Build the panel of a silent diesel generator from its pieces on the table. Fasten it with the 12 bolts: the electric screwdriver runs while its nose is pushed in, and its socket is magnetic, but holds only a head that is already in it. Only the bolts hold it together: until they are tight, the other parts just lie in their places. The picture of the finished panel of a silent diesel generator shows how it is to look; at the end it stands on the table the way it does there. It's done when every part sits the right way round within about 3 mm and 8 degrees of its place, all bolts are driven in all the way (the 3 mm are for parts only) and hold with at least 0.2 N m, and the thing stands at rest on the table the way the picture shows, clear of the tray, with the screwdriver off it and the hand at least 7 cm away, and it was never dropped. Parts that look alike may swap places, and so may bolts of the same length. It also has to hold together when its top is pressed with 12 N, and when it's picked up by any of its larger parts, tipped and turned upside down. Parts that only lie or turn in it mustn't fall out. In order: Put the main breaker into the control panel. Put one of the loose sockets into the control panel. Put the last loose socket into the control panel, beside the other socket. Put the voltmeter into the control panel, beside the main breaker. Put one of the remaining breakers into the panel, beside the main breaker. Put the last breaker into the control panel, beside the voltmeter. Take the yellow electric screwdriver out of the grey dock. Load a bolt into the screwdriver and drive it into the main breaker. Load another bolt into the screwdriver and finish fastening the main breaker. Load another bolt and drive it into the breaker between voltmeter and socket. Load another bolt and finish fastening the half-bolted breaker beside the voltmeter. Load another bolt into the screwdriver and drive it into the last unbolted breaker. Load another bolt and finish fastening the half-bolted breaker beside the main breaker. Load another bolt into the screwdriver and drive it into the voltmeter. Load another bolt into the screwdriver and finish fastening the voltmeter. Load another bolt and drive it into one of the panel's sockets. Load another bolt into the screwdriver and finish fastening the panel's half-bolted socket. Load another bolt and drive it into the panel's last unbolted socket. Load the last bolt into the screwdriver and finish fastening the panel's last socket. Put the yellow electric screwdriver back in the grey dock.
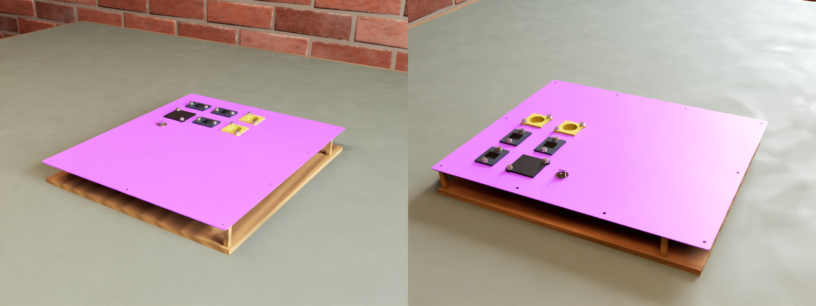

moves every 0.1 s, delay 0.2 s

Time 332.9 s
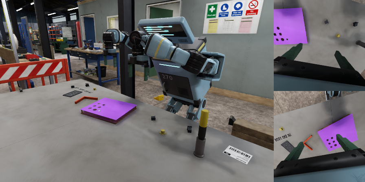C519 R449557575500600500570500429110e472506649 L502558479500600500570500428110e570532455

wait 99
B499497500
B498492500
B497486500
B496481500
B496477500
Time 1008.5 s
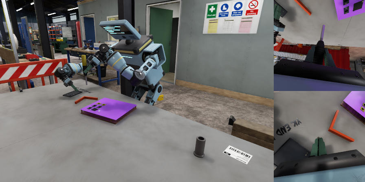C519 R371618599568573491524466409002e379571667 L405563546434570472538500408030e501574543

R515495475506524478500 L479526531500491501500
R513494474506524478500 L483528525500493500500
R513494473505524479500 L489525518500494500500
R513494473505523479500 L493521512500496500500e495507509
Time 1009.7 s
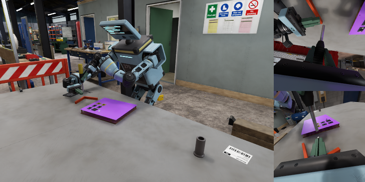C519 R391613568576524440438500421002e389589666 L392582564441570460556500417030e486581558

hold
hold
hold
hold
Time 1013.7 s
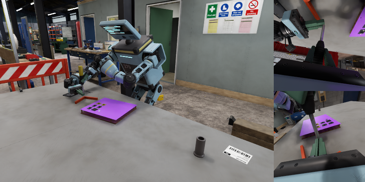C519 R394614566576525440438500422002e390590665 L392586564441570460556500417030e487583558

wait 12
L500500500
hold
L500500500500502500500
L500500501500505500500
L500501501500509500500
L500501501500513500500
L499500501500515500500
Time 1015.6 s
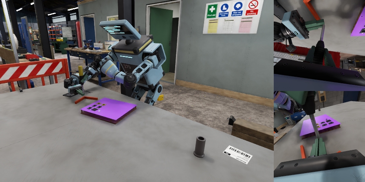C519 R394614566576525440438500422002e390590665 L392586564439570463552500414030e488583558

L499500501500517500500
L500500501500518500500
L501500501500518500500
L500500501500518500500
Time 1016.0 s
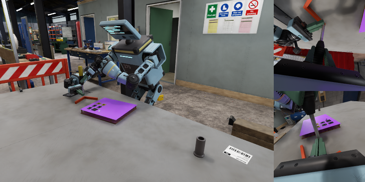C519 R394614566576525440438500422001e390590665 L392586565432570476533500406030e493584554

L500500502500518500500
L500499502500518500500
L500499502500518500500
L500500501500518500500
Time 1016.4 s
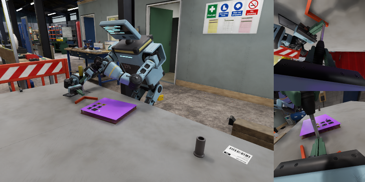C519 R394614566576525440438500422001e390590665 L392586565428570498502500400030e497583550

L500500501500518500500
L500499501500518500500
L500499502500518500500
L501499502500518500500
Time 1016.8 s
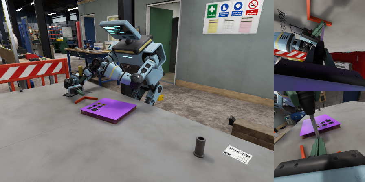C519 R394614566576525440438500422002e390590665 L392586566430570516478500403030e499581548

L501499501500517500500
L501499501500518501500
L501499502500516501500
L500500501500504500500
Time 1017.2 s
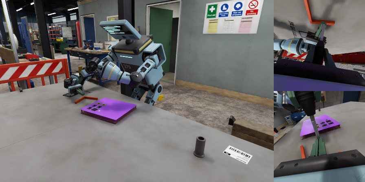C519 R394613566576524440438500422001e390590665 L392586566437570535452500412030e497579547

L499500500500490500500
L500500499500486500500
L501500499501489500500
L500500499501494500500
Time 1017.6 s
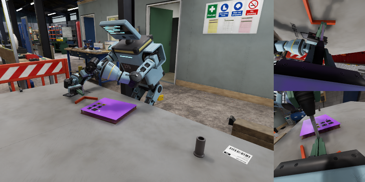C519 R394613566576524440438500422001e390590665 L392586567438570536449500414030e496578548

hold
R500499500
hold
Le490521519
hold
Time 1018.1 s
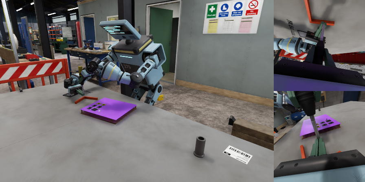C519 R394614566576525440438500422001e390590665 L392586566436570532455500410030e498579547

hold
hold
hold
hold
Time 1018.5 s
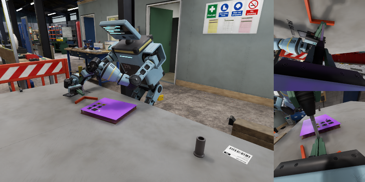C519 R394613566576525440438500422001e390590665 L392586566436570532455500410030e495584552

hold
hold
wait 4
R500500500500500500514
R500500500500500500509
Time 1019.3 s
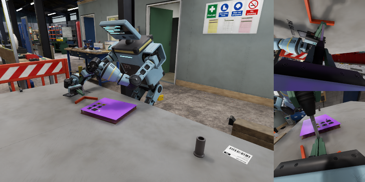C519 R394613566576525440438500422001e390590665 L392586566436570532455500410030e495584552

hold
hold
hold
hold
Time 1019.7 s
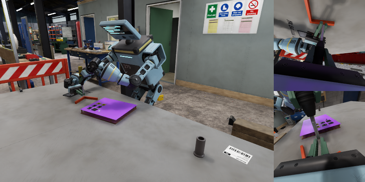C519 R394613566576525440438500422010e390590665 L392587566436570532455500411030e495584552

hold
hold
hold
hold
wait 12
